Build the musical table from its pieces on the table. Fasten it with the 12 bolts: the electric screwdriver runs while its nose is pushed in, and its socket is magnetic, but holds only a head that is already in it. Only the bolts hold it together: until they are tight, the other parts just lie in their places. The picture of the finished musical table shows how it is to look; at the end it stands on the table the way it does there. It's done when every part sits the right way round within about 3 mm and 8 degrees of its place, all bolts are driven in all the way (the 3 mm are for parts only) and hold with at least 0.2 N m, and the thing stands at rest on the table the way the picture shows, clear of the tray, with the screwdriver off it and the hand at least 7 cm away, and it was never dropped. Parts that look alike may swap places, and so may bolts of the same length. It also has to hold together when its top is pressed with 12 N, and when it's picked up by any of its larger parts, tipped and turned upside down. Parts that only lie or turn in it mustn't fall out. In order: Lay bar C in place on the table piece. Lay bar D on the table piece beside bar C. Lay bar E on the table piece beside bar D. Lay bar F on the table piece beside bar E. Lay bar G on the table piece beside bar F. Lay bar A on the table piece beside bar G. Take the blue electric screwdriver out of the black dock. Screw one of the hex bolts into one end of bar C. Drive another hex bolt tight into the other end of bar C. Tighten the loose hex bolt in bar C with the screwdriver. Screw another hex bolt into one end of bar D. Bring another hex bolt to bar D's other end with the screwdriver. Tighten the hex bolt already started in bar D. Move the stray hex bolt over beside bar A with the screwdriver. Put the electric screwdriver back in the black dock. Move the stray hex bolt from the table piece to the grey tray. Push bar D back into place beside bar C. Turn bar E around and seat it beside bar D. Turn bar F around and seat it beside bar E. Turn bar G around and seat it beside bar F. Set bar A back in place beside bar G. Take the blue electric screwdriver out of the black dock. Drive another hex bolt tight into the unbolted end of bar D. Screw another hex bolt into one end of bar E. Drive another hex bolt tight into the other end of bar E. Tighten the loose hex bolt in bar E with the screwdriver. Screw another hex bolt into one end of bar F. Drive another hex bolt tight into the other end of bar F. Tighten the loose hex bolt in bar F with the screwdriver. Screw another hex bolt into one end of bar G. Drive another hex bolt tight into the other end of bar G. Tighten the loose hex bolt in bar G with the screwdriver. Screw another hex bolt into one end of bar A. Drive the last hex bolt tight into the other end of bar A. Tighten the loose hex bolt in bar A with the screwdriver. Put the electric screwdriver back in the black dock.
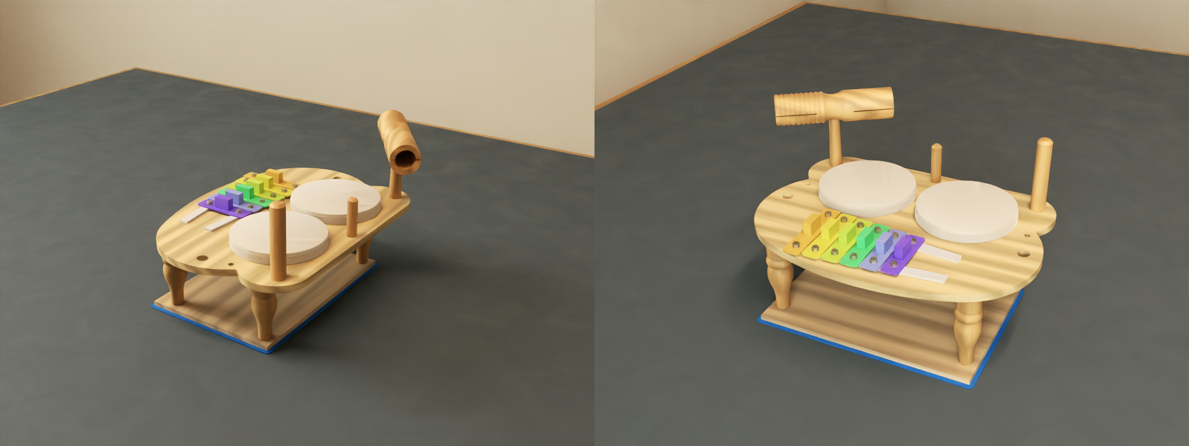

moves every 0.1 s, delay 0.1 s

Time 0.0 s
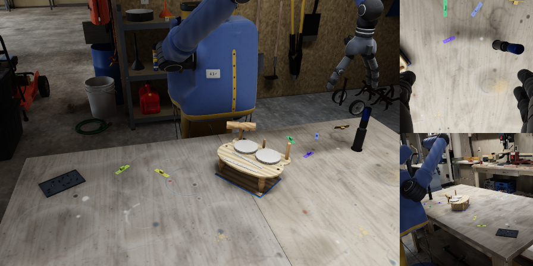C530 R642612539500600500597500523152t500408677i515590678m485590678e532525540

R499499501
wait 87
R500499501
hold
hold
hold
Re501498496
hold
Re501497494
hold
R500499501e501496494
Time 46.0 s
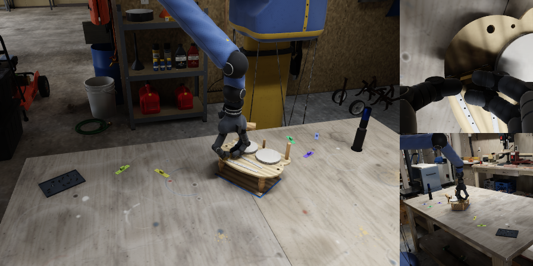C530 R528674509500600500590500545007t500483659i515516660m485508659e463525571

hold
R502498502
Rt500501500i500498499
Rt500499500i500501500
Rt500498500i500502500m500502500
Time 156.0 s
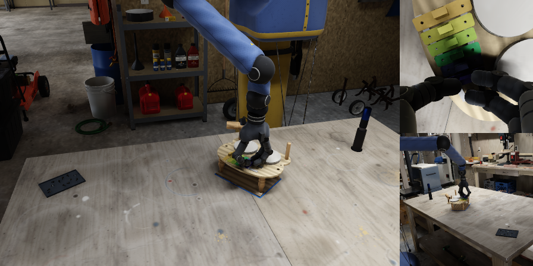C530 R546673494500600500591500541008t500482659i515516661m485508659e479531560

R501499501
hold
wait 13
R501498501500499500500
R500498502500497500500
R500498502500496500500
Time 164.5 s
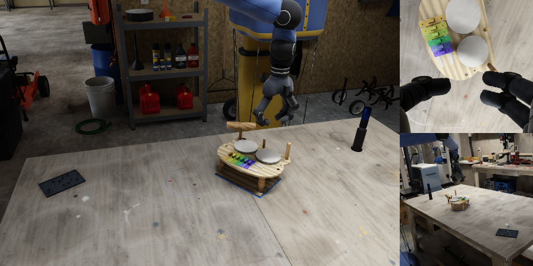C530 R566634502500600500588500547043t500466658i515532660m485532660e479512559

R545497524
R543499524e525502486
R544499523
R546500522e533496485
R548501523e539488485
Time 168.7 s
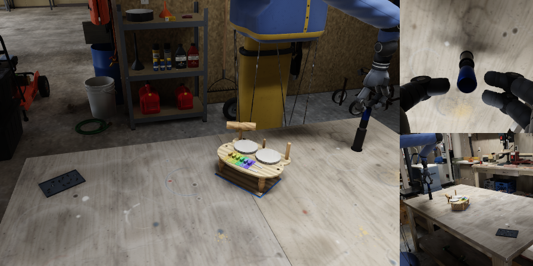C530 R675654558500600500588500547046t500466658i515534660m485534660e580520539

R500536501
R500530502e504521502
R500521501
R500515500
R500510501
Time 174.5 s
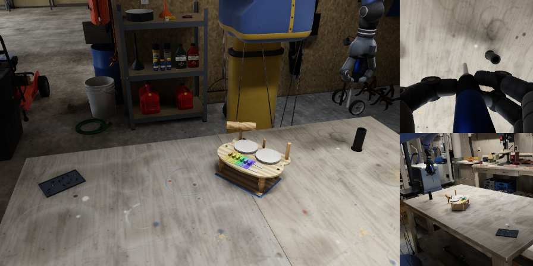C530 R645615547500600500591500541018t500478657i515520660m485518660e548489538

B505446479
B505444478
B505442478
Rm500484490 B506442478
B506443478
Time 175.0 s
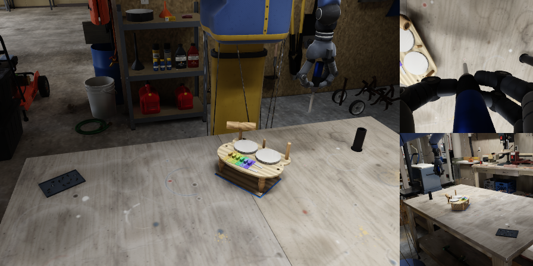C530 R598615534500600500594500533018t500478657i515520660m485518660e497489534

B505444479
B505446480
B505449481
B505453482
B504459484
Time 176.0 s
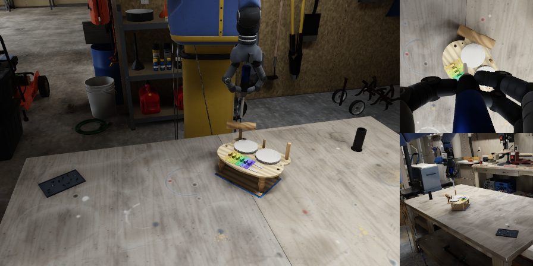C530 R537615524500600500597500522018t500478657i515520660m485518660e439489535

hold
Rt500515493
hold
hold
hold
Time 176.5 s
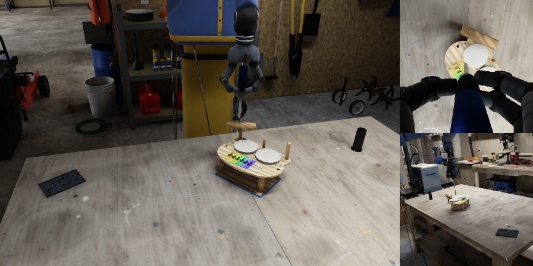C530 R536615524500600500598500522018t500478658i515520660m485518660e436489535

hold
hold
hold
hold
hold
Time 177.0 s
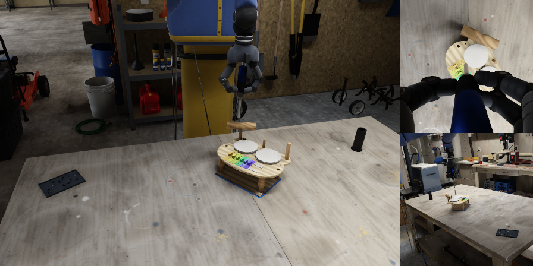C530 R536615524500600500598500522018t500478658i515520660m485518660e436489535

hold
hold
R501494500
R502485498
R505487492500505500500
R509501482500513500500
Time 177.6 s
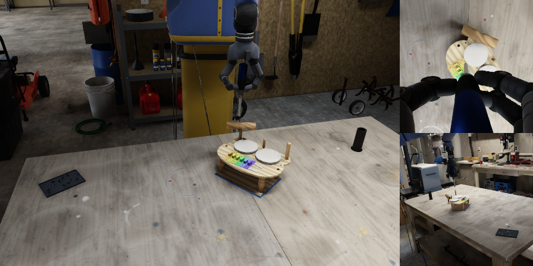C530 R536611523500600500598500521018t500478658i515520660m485518660e436487536

R512513477500519500500
R511518477500522500500
R509518480499524500500e511519495
R506517483499525500500e513507498
R507515485499524500500e514503499
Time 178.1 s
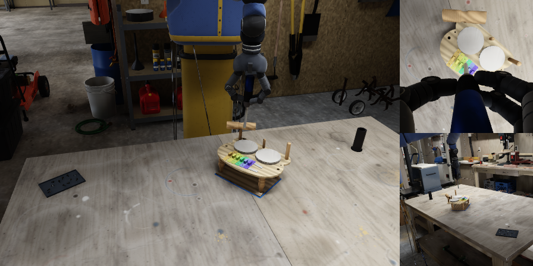C530 R541620511500600500598500482018t500478658i515520660m485518660e441495533

R509514485499524500500
R510514484499524500500
R509517484500523500500e510523496
R508519484500524500500t500515494
R509520482499524500500
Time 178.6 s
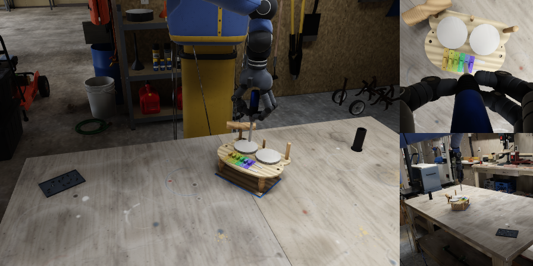C530 R545629502500600501580501440018t500478658i515520660m485518660e448502532

R509519482499522500500e513524498
R509518484499519500500m500484490
R507516489499513500500t500515493
R504515494499507499500
R502510498
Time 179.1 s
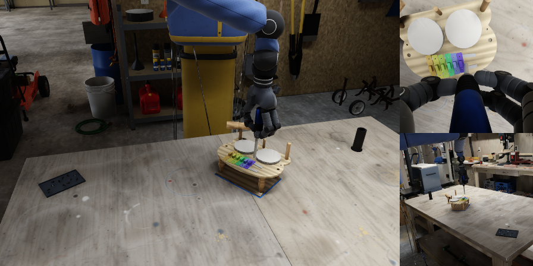C530 R549641493500600501554501416018t500478658i515520660m485518660e455516531

R501504501499500500500
hold
hold
hold
hold
hold
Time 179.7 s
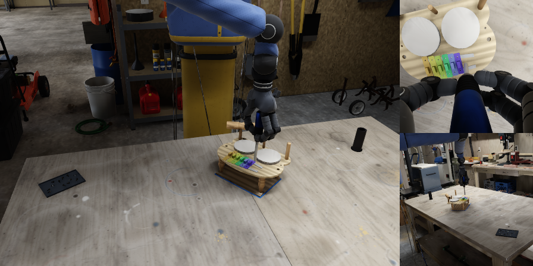C530 R549643493500600500554500416018t500478658i515520660m485518660e455517531

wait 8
R501500501
R502502501
R503503500
R503503500
R502503500
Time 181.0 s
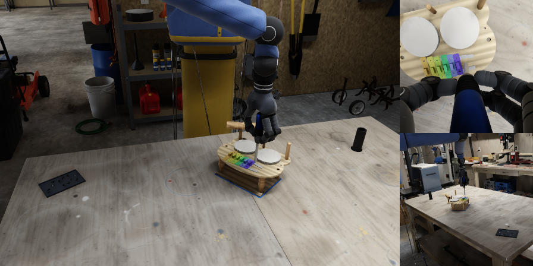C530 R549645492500600500554500416018t500478658i515520660m485518660e456518531

R502504500
R502504500e505503500
R501504501
R501503501
R501502501
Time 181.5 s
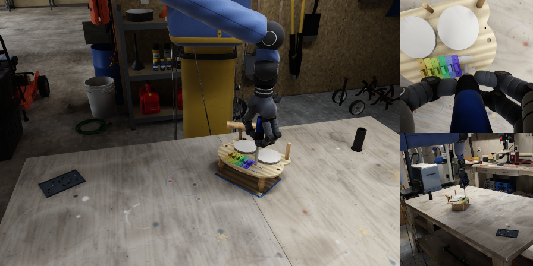C530 R550647492500600500554500416018t500478658i515520660m485518660e457519531

R501503501
R500503501
hold
R501500501
R502500501
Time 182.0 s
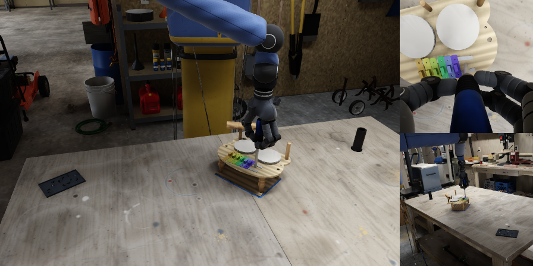C530 R550650492500600500554500416018t500478658i515520660m485518660e457521531

hold
R501500502
R501500501t500515494
R501498501
hold
hold
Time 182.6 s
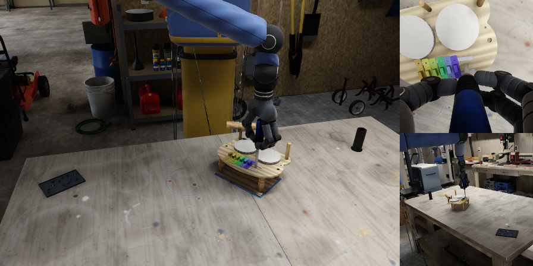C530 R550650492500600500554500416018t500478658i515519660m485518660e458521531

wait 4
R501498501t500513495i500485492m500485491
Rt500509497i500488493m500488492
Rt500506499i500490495m500491494
Rt500503499i500493496m500493495
R501498501t500503499i500494497m500495497
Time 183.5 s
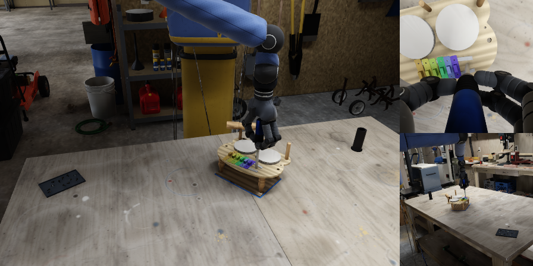C530 R550650492500600500554500416020t500476659i515519660m485517660e458521531

R501498501t500502499i500496498m500497498
Ri500497499m500498499
R501499501i500498499m500499499
R501501501t500502499
Rm500499500
R500502502m500499500
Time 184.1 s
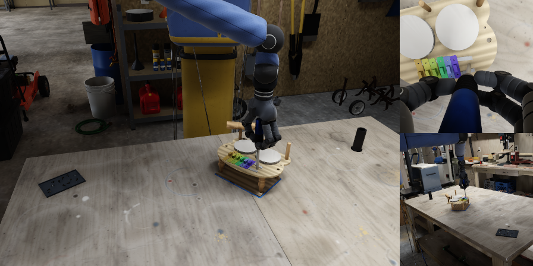C530 R550650492500600500554500416021t500475659i515519660m485518660e458521531

R500503502i500499500
R501503502
R501503501
R500504501
R500504501
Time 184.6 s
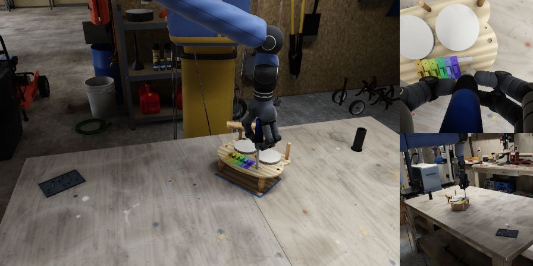C530 R550651492500600500554500416021t500475659i515520660m485518659e458522531

R500504501
R500504501
R501504501
R501503501
R501501501m500500501
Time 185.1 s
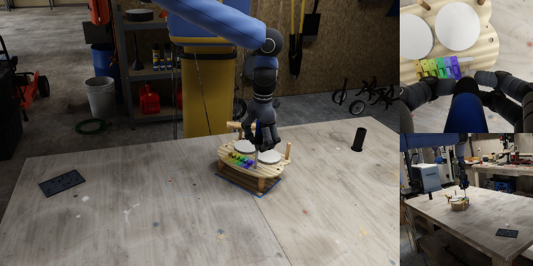C530 R550653492500600500554500416020t500476659i515520660m485517660e458523531

R501501501
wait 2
Rm500500499
hold
Rt500504498i500497499m500498498
Rt500510495i500492497m500493497
Rt500516491i500488494m500488494
Rt500518490i500486493m500487493
Rt500518490i500485493m500487494
hold
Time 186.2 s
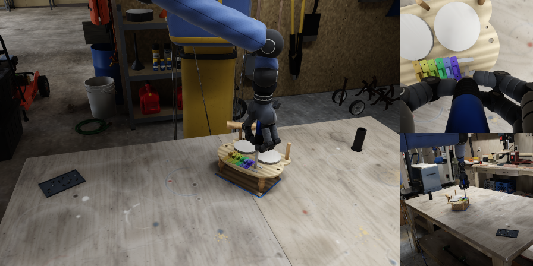C530 R550653492500600500554500416015t500478658i515518659m485515659e458524531

hold
hold
Rt500518490
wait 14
R500499500
hold
R500499501
hold
R501499501
hold
hold
hold
hold
hold
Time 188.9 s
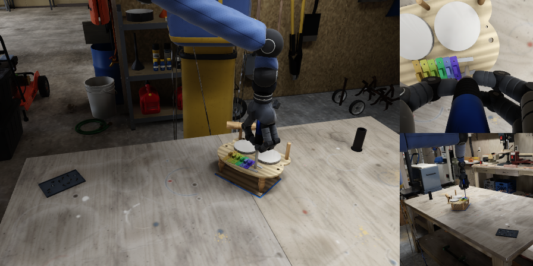C530 R550653492500600500554500416015t500479658i515518660m485515659e458524531

hold
hold
hold
hold
R501500501
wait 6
Rt500518489
Rt500516490i500487494m500488494
Rt500508496i500494498m500494498
Rt500499500i500500501m500500501
Rt500498500i500501500m500502500
R501501501t500497500i500503500m500503500
Rt500497499i500503499m500504499
Ri500503500
Rt500499500
Rt500501500m500503500
Ri500501500m500503501
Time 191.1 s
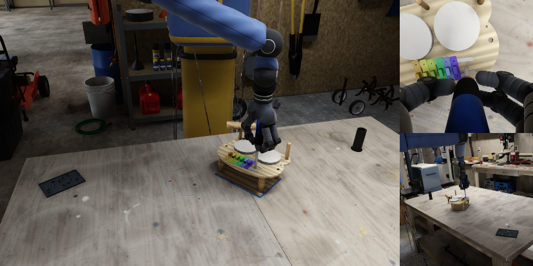C530 R550653492500600500554500416025t500474658i515522660m485521659e458524531

R502500502501500499500
R502500502501500498500
R502500502501500498500
R501500502
Rt500501500
Rt500501501
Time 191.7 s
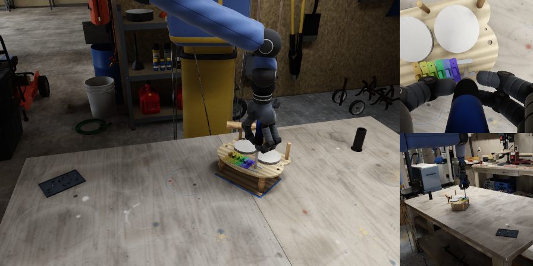C530 R550653492502600502554500416026t500475658i515523660m485522660e456524531

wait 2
Ri500498500m500498500
Ri500495500m500495500
hold
Ri500495500m500495500
Ri500495500m500501500
Ri500495500m500501500
Rt500506497i500497498m500495498
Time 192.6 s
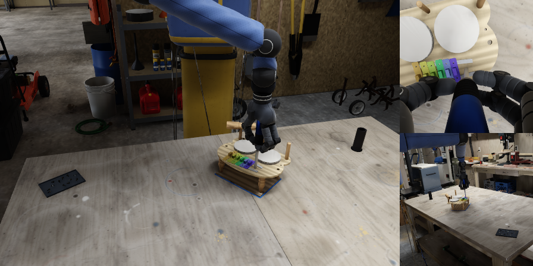C530 R550653492503600502554500416020t500475659i515517661m485519660e456524531

Rt500513493i500492495m500489495
Rt500519489i500487491m500485492
R501500502i500487492m500486493
Rt500518490i500486493m500485493
hold
hold
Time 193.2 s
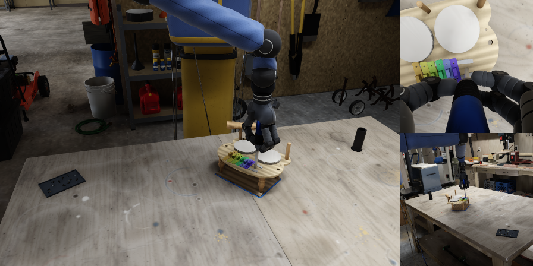C530 R550653492502600502554500416015t500478658i515515659m485517659e456525531

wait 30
R500494501t500517491
R498484500
R488478499500498500500
R473478500500495500500i500486492e475483500
R460484500501493500500m500485492
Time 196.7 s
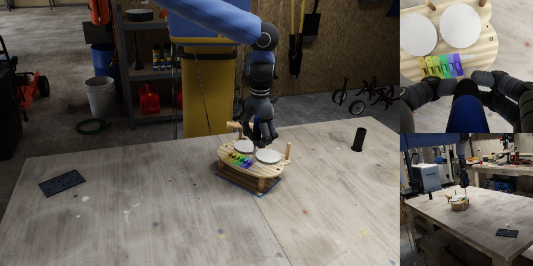C530 R546647492502600501556500417015t500478658i515515660m485517660e453521531

R452492500501491500500e460489502
R449499501501489500500
R450499501501488500500e460492505
R450500501501488500500
R450500500501487501500e463492507
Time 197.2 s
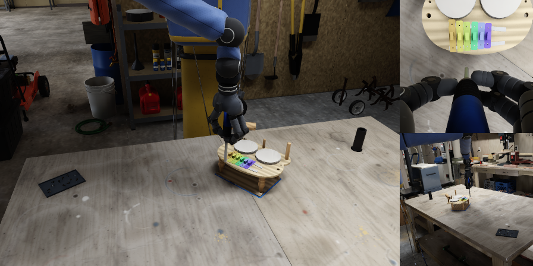C530 R519645492503600503571500430015t500478658i515515660m485517660e430514532

R450499500500486501500
R450500501500485501500e466491509
R451499502501485500500
R449497501501484500500e468490511
R449498502501484500500
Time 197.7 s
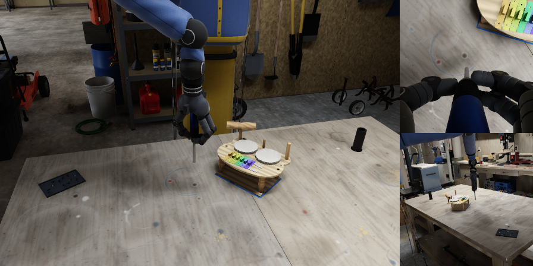C530 R491645492502600504588500452015t500478658i515515660m485517660e409509538

R449499503501483501500
R448499503501483501500e471491514
R450498500500483500500
R448498499500483500500e473492514
R449499499501483501500e470502515
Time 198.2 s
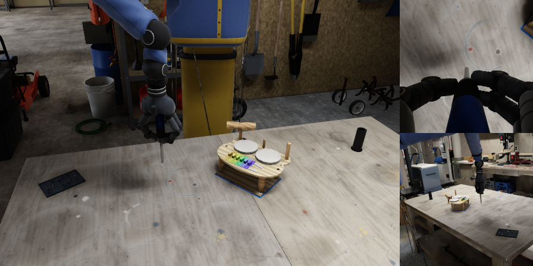C530 R462646492500600505599500483015t500478658i515515660m485517660e391503546

R450501500500483501500
R450502501500483501500e469509517
R451498499500484500500e468513518
R452500500501484500500
R451501500500484501500
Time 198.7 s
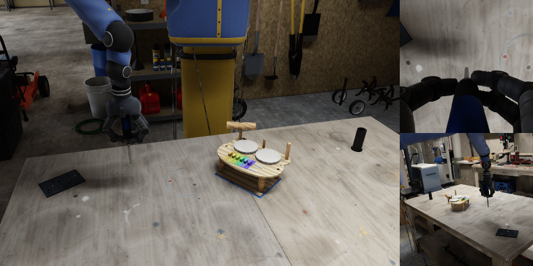C530 R433647492499600505599500515015t500478658i515515660m485517660e373505556

R452501499500484501500e474512518
R451500500500485501500
R449500501500486500500
R450497500500486500500e476511519
R450497500500487501500
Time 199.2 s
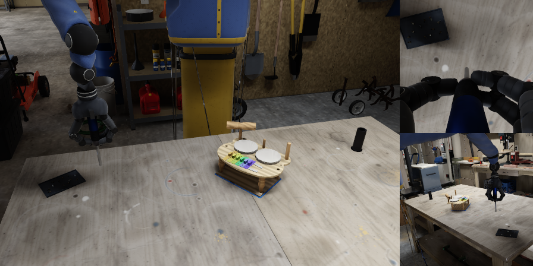C530 R406648491498600505590500543015t500478658i515515659m485517660e359508567

R449498499500488501500
R450499499500489501500
R454500500499491501500
R462501501499493500500e487514513
R473505501500495500500
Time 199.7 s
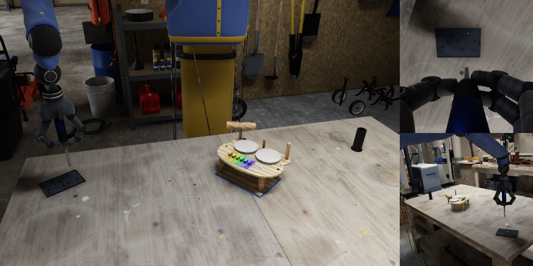C530 R376649490497600504578500562015t500478658i515515659m485517660e346512578

R486510502500497501500
R496509501500498501500
R501503501
hold
hold
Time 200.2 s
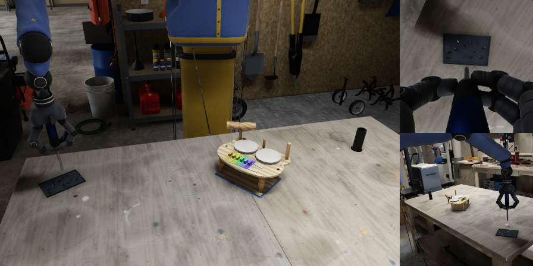C530 R372653490496600505576500565015t500478658i515515659m485517660e346515578

R500497501499500500500
hold
hold
R502498501
hold
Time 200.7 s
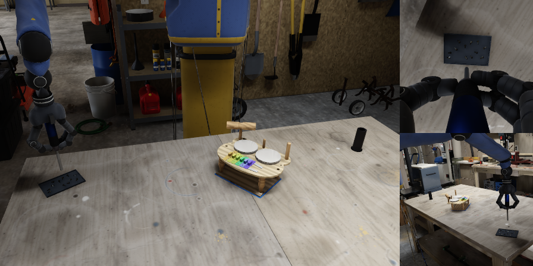C530 R372653490496600504576500565015t500478658i515515659m485517660e346515579

hold
hold
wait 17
R500493501
R498484501500501500500
R496481500500506500500
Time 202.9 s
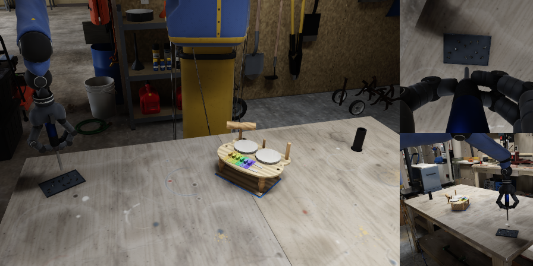C530 R372653490496600504576500565015t500478658i515515659m485517660e346514579

R494489499500514500500
R494498499500521500500
R494502499500525500500
R495502500500527500500e502510497
R496502501500527500500
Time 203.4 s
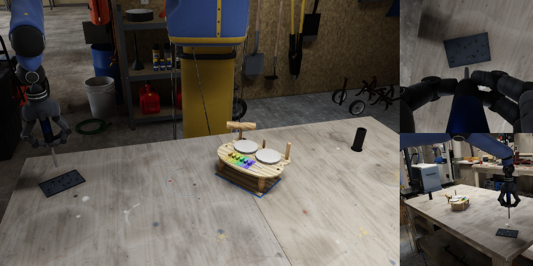C530 R368649489498600505592500540015t500478658i515515659m485517660e344516581

R496502500500527501500
R496503501500527501500
R497501499500527500500
R497502499500526500500
R497502499499527500500
